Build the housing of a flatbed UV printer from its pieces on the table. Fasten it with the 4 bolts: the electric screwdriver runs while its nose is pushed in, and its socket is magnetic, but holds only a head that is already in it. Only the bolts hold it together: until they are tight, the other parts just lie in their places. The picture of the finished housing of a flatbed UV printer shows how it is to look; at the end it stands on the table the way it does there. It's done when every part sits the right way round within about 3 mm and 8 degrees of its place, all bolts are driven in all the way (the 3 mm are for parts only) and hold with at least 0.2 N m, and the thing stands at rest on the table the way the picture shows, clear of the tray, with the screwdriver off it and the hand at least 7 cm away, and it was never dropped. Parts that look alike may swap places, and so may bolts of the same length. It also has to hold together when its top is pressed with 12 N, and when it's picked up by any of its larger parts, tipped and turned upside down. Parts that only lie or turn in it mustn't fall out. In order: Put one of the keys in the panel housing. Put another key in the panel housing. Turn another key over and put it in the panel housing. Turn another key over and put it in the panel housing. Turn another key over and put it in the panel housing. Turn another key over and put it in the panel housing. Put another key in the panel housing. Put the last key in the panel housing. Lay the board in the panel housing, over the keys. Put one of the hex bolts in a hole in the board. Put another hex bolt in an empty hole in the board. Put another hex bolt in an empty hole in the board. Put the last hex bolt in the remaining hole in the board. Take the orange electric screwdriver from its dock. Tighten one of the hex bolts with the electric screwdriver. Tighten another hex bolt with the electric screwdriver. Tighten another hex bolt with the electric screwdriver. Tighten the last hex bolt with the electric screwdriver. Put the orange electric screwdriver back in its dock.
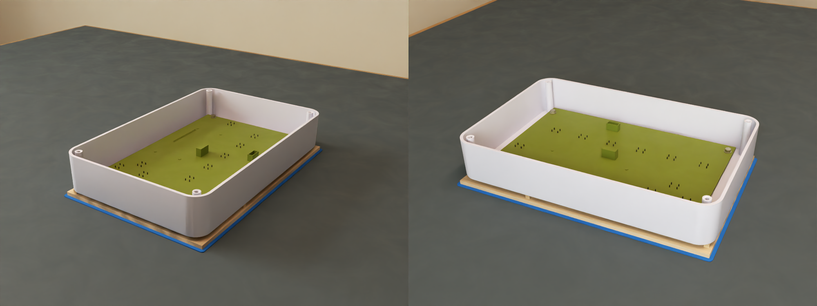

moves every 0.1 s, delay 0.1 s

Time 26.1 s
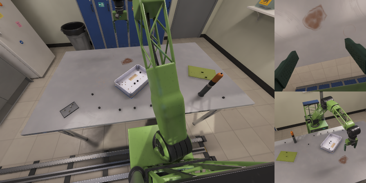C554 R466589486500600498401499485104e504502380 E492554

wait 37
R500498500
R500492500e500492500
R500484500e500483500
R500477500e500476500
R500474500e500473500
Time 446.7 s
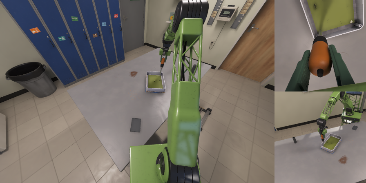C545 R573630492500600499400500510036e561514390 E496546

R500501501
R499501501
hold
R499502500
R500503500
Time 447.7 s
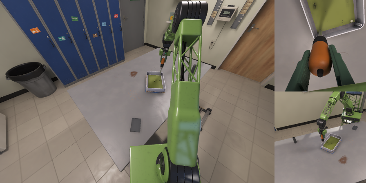C545 R573630493500600499400500510036e561515391 E496546

hold
hold
hold
hold
hold
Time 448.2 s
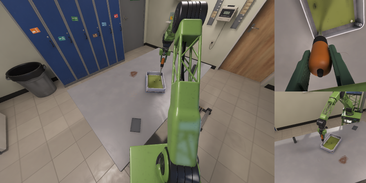C545 R573630493500600499400500510036e561515391 E496546

hold
hold
hold
hold
hold
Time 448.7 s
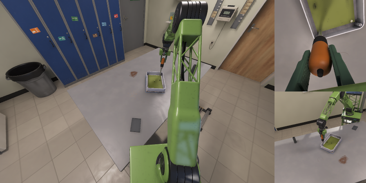C545 R573630493500600499400500510036e561515391 E496546

hold
hold
R500501500
R500502500
R500503500
R500504500
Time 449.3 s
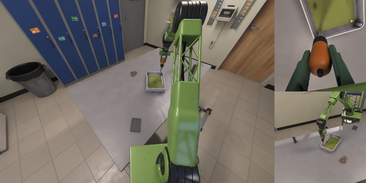C545 R573630493500600499400500510036e561515391 E496546

R500504500
hold
R500503500
hold
R500503500
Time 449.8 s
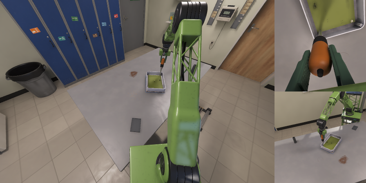C545 R573631493500600499400500510036e561515392 E496546

hold
hold
hold
R500503500
hold
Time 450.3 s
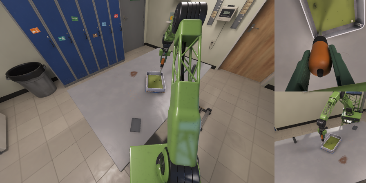C545 R573631493500600499400500510036e561515392 E496546

hold
R500503500
hold
hold
R500503500
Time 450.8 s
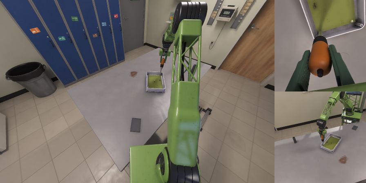C545 R573631493500600499400500510036e561515392 E496546

hold
hold
hold
R500503500
R501503500
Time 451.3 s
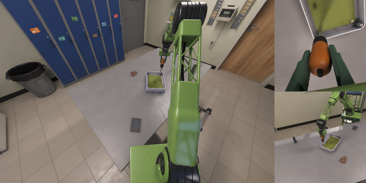C545 R573632493500600499400500510036e561515392 E496546

hold
hold
R500503500
hold
hold
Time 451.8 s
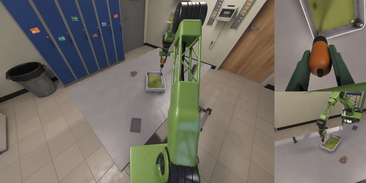C545 R573632493499600499400500510036e561516392 E496546

hold
hold
hold
R500503500
hold
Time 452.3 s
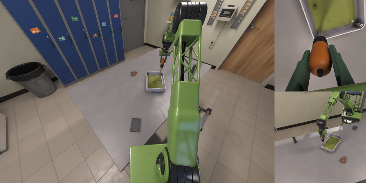C545 R573632493500600499400500510036e561516392 E496546

hold
hold
hold
hold
hold
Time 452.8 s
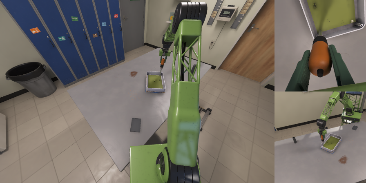C545 R573632493500600499400500510036e561516392 E496546

hold
hold
hold
hold
hold
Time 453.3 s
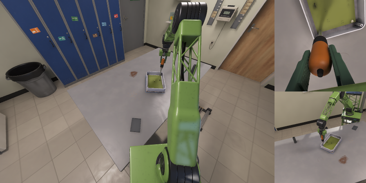C545 R573632493500600499400500510036e561516392 E496546

hold
hold
hold
hold
hold
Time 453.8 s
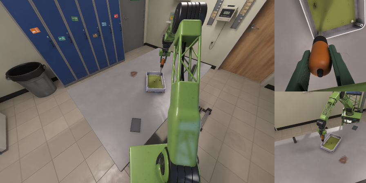C545 R573632493500600499400500510036e561516392 E496546

hold
hold
hold
hold
hold
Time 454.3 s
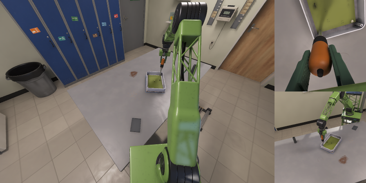C545 R573632493500600499400500510036e561516392 E496546

hold
hold
R500502500
R500501500
R500499500
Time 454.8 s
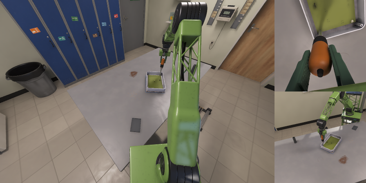C545 R573632493500600499400500510036e561516392 E496546

R501496500
R500491499
R499486498
R494483492499499499500
R487488485500498500500
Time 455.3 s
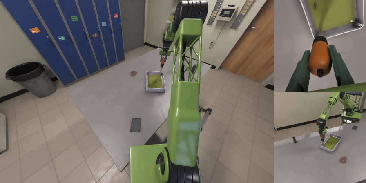C545 R573629493500600499400500510036e561514390 E496546

R478491476500497500500
R472489466500497500500
R468490461500496500500
R468489458500496500500
R469488458499496500500
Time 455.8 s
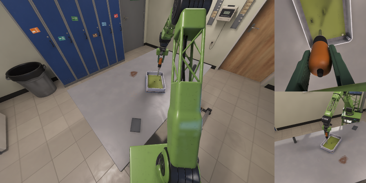C545 R561624479500600499400500505036e554503380 E496546

R470488458499496500500
R473489458499496500500
R474489457500496500500
R475489456500496500500
R476489455499496500500
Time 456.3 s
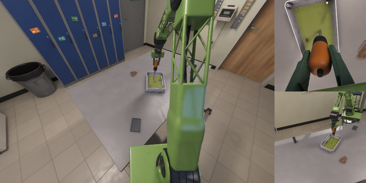C545 R546619456501600499400501497036e546489362 E496546

R478490458499496501500
R480491462500497501500
R486495471500498500500
R492499483
R497502494499499500500
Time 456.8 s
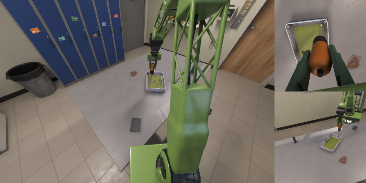C545 R535614436500600499400500491036e541479347 E496546

hold
hold
R500499500
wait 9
R500501500
R499503500
